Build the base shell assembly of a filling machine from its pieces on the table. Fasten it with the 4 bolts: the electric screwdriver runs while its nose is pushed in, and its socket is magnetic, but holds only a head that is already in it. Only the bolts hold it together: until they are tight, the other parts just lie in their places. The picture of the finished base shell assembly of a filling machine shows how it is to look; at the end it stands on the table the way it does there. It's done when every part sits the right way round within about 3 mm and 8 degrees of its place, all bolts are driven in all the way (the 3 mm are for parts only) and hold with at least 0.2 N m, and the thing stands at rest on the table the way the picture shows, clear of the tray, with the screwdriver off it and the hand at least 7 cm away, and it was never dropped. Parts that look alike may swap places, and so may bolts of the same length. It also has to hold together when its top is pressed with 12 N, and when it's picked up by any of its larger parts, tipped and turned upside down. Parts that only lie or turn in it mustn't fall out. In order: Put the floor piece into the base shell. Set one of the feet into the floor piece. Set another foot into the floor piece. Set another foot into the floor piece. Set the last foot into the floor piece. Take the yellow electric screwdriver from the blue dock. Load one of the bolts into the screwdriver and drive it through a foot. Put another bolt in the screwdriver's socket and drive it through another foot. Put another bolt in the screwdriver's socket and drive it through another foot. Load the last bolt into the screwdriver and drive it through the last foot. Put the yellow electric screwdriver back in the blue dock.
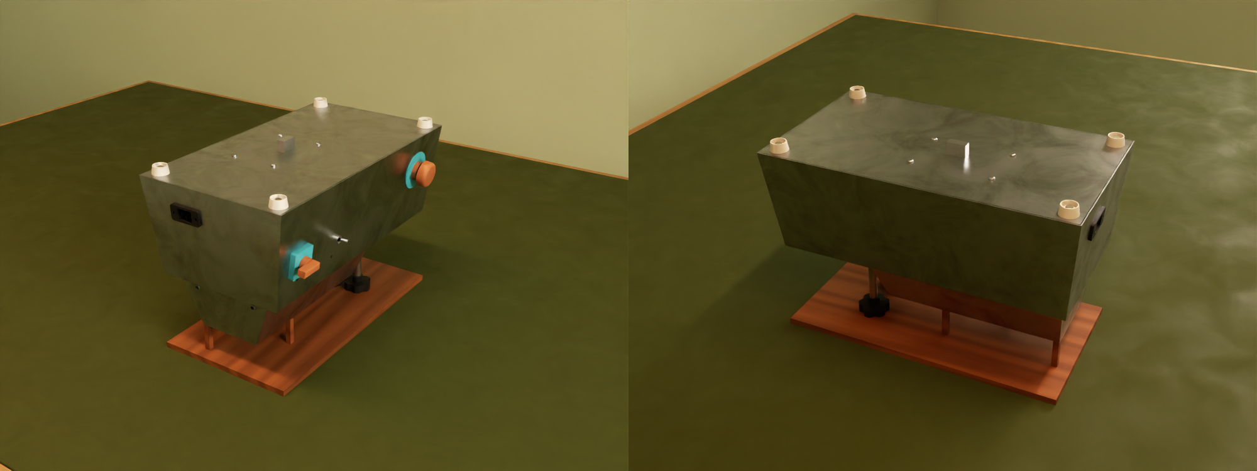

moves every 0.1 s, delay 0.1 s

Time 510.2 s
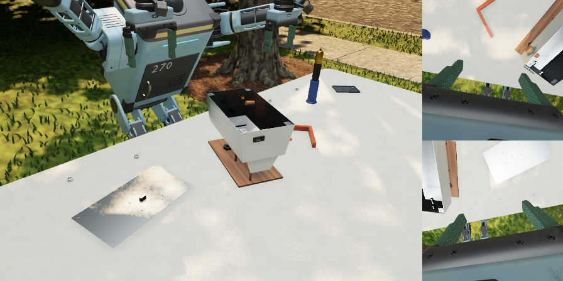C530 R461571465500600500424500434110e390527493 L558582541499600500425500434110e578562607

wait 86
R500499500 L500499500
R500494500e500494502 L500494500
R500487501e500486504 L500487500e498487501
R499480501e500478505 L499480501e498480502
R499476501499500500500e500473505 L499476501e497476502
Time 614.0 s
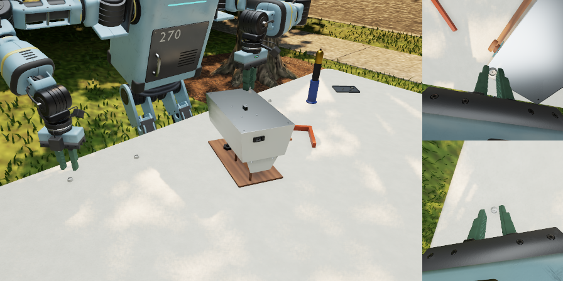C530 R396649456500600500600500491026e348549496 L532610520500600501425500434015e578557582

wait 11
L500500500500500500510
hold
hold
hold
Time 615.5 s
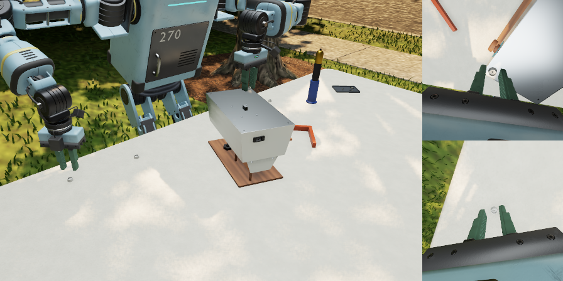C530 R396649456500600500600500491026e348549496 L532610520500600501425500434025e578557582

L500497501
L500489501
L501482504
L505479512
L512482524
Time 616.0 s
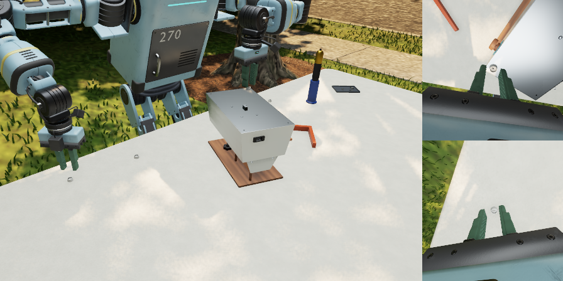C530 R396649456500600501600500491026e348549496 L532605522500600501425500434025e579553584

L518490536
L521498543
L523504546
L523509546e517502550
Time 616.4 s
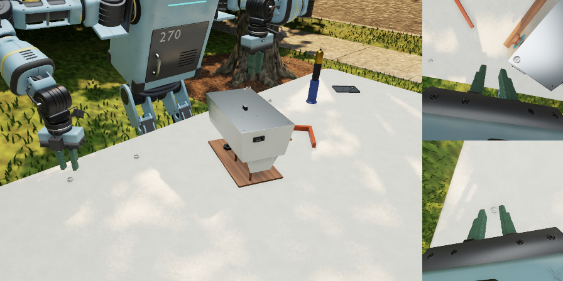C530 R396649456500600500600500491026e348549496 L540601538500600500425500434025e588553601

L522515545
L520520542
L517524540
L516527539
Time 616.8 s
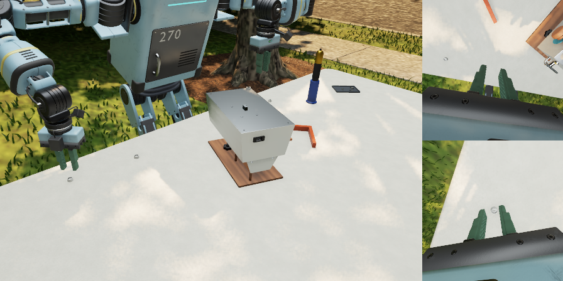C530 R396649456500600501600500491026e348549496 L549609557500600500425500434025e593557624

L517529538
L518529538
L517529538
L517530538
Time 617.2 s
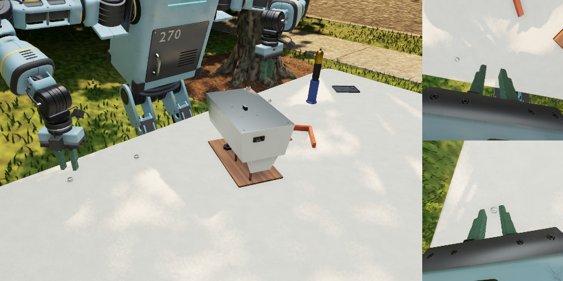C530 R396649456500600500600500491026e348549496 L556621574499600500425500434025e591561645

L518530537
L518529537
L518529538
L516529535
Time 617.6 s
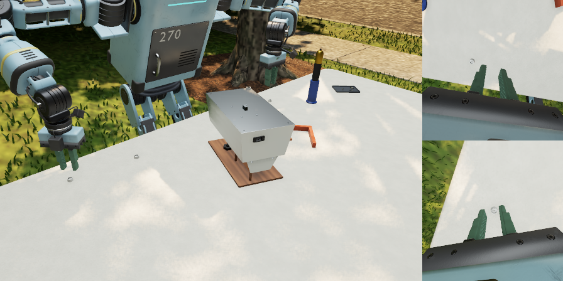C530 R396649456500600500600500491026e348549496 L564634591499600500425500434025e585561664

L512529527
L508526517
L503521508
L500514501
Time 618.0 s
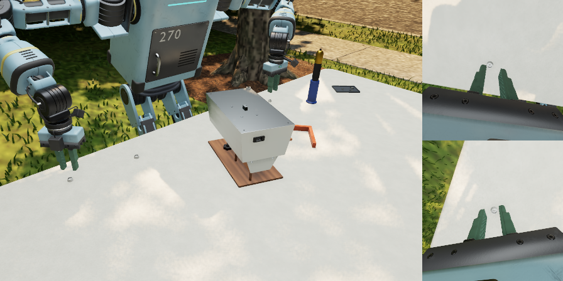C530 R396649456500600500600500491026e348549496 L569646601499600500425500434025e582561670

L500506499
hold
L500500500
hold
hold
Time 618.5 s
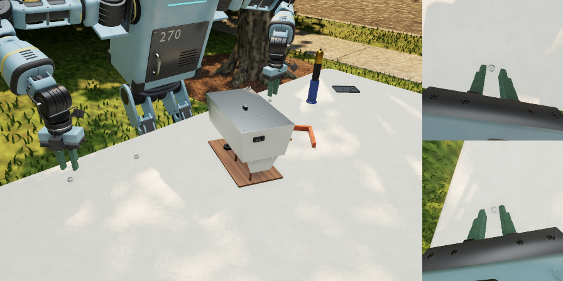C530 R396649456500600500600500491026e348549496 L569649601500600500425500434025e582562669

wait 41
R500501499
R500503498
R500505498
R500505497
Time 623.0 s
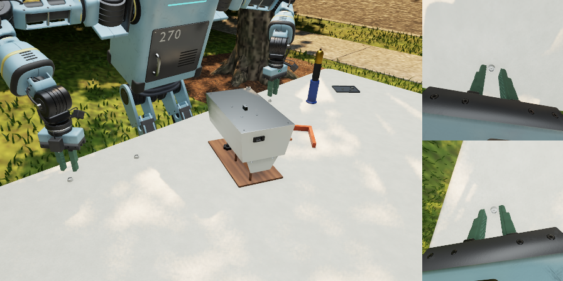C530 R396650455500600501600500491026e349550495 L569649601500600500425500434025e582562669

R500504497
R500504497
R499504496
R499504496
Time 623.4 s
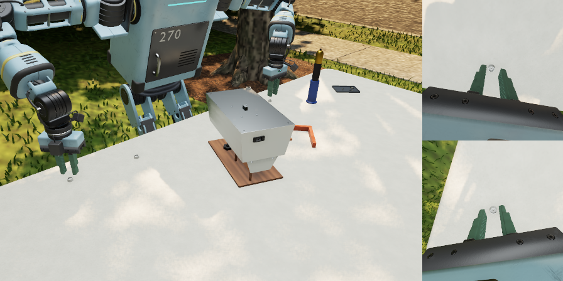C530 R395652454500600500600500491026e350550494 L569649601500600500425500434025e582562669

R500504497
R500505497
R500505497
R500505497
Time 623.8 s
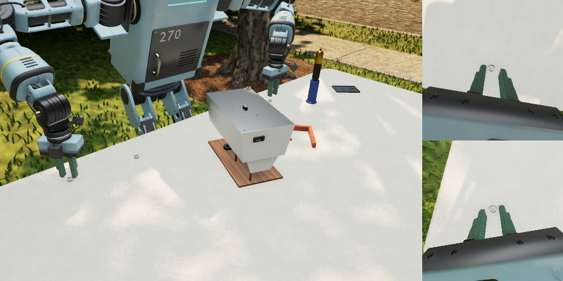C530 R395654452500600500600500491026e351551493 L569649601500600500425500434025e582562669

R500504498
R500504500
R500504501
R500503501
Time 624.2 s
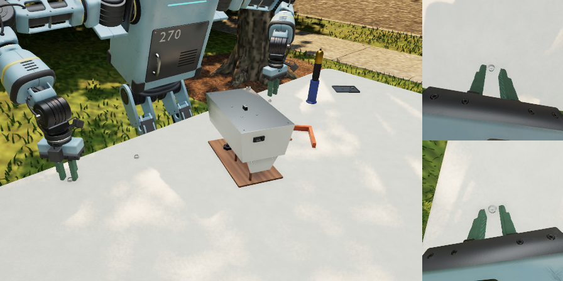C530 R395656452500600501600500491026e351552492 L569649601500600500425500434025e582562669

R500502501
R500502501
R500502500
R500502500
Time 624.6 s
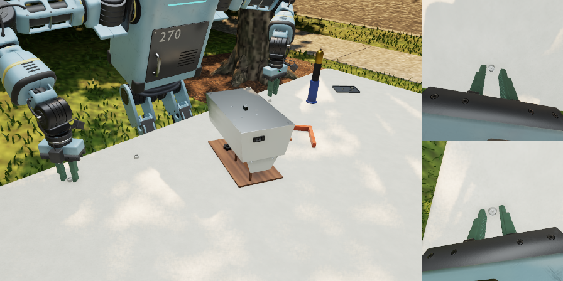C530 R395657452500600500600500491026e352552492 L569649601500600500425500434025e582562669

R500502501
R500502501
R500502501
R500500500
hold
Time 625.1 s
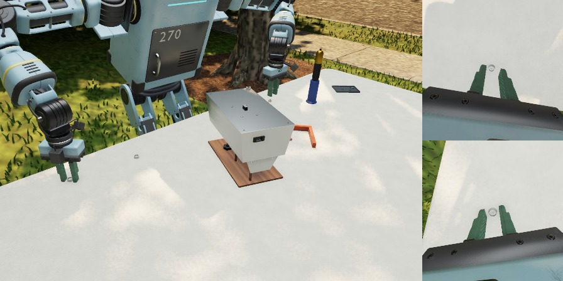C530 R395658453500600500600500491026e352553491 L569649601500600500425500434025e582562669

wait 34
R500500500500500500497
hold
hold
R500500500500500500497
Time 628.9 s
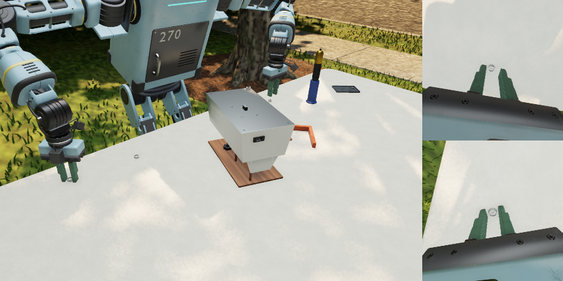C530 R395658453500600500600500491023e352552491 L569649601500600500425500434025e582562669

hold
R500500500500500500497
hold
R500500500500500500497
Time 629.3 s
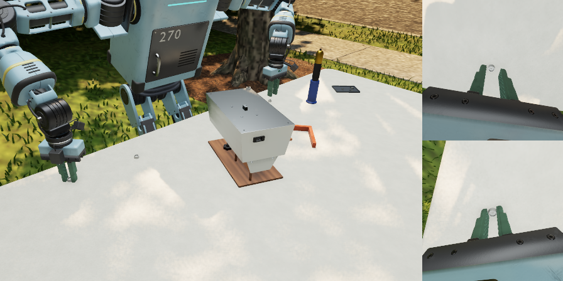C530 R395658453500600500600500491016e352552491 L569649601500600500425500434025e582562669

hold
R500500500500500500497
hold
R501493500500500500497
R502483500
R510473500
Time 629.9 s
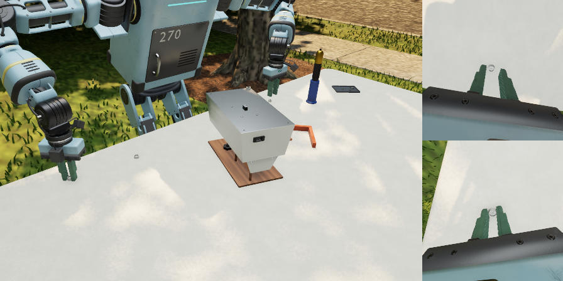C530 R396654453500600500600500491016e351551493 L569649601500600500425500434025e582562669

R523467500
R534469500
R543473500
R547477499
